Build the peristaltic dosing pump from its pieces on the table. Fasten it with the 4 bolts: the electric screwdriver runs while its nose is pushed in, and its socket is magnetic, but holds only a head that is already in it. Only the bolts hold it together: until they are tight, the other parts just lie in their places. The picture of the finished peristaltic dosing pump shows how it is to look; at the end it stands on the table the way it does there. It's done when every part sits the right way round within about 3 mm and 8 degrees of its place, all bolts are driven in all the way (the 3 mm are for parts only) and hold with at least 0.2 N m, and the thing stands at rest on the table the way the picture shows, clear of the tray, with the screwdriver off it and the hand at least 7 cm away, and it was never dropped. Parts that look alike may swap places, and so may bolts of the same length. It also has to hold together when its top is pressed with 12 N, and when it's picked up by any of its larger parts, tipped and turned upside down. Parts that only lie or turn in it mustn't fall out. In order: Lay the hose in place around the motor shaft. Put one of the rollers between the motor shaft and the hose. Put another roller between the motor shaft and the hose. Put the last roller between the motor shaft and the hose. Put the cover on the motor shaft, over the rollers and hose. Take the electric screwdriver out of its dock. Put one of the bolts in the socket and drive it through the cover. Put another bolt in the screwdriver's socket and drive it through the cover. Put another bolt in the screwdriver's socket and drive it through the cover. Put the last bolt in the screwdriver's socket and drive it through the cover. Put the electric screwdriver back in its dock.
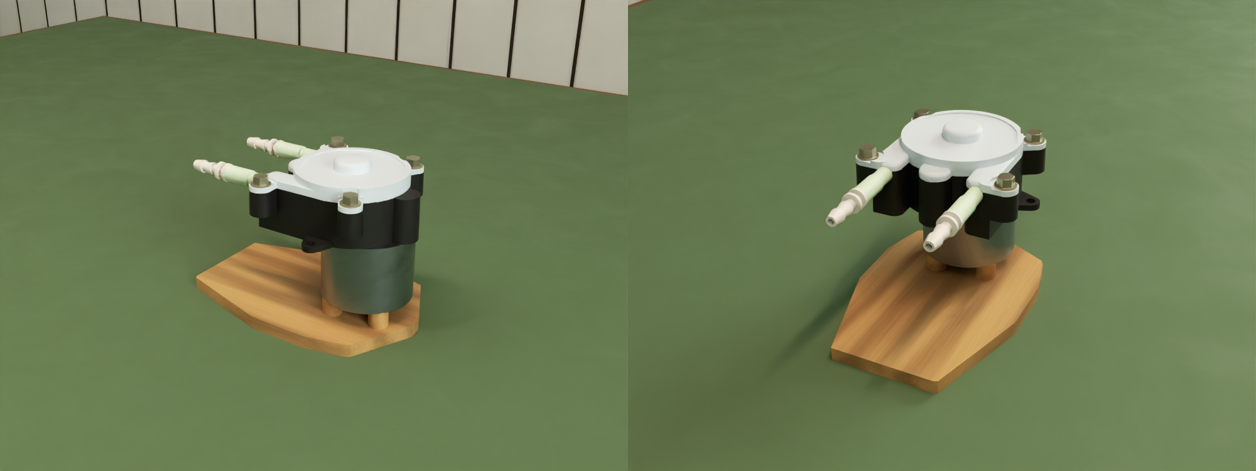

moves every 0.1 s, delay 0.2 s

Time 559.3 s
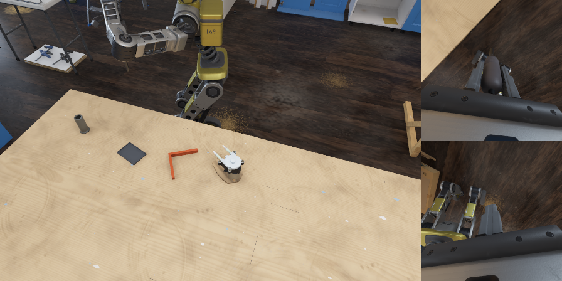C550 R406689649500600500462500593000e444650709 L392689547500600500471500596032e420648481

R490500487501495500500 L509499484500495500500
R491499487500495500500e488493491 L509498486500495500500e513499488
R494499490 L506498490500496500500
R496499495500498501500 L503499494
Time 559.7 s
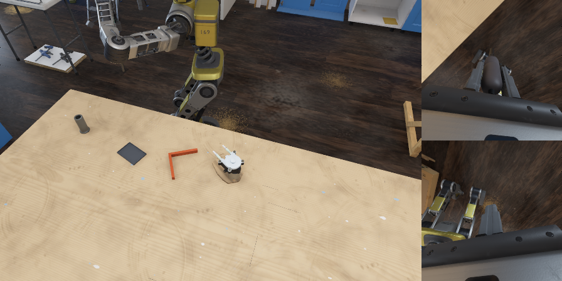C550 R400689647501600501460500591000e438648708 L389689545500600500469500595032e413650480

hold
hold
hold
R500501500
hold
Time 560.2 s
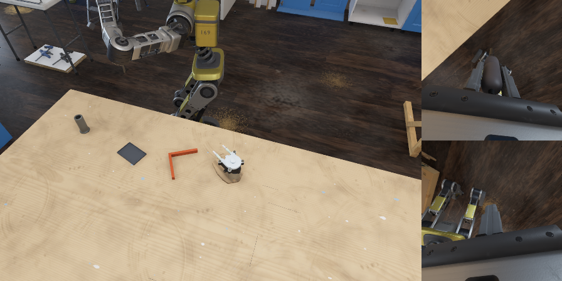C550 R399689645500600500457500590000e435647706 L391689543500600500466500594032e416650477

R500500500
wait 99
L500499499
L499499497
L496499492500499500500
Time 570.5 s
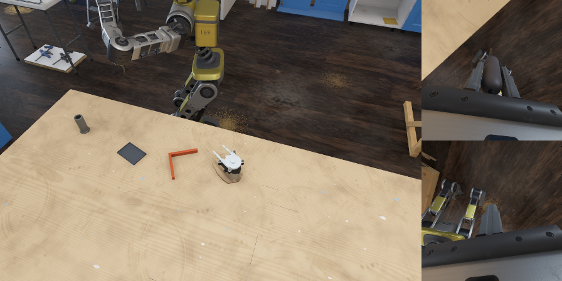C550 R399689645500600500457500590000e435647706 L390689543500600500466500594032e416650477

L490499484500498500500
L483500476500497500500
L477501468500496500500
L474502462500496500500
